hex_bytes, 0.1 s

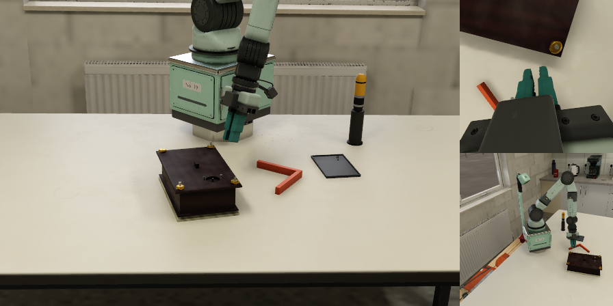R 16 597 1588, -23 95 -19, -64 0 77, 11. Camera 710, 1 38 93, 100 -2 0

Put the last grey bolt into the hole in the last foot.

7C67BA8028427C472BE19
